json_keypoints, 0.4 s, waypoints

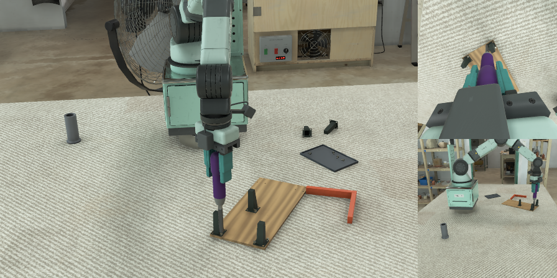R 587 19 177, 0 0 -100, -74 -67 0, 35. Camera 1819 -7 840, -91 0 -42, 3 100 -4
{"arm": {"points": [586.7, 18.5, 297.3, 607.4, 37.3, 177.4, 566.6, 0.5, 177.2]}}

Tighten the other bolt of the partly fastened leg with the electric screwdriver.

{"arm": {"points": [587.2, 18.1, 293.7, 603.9, 33.5, 173.8, 570.5, 3.4, 173.7]}}
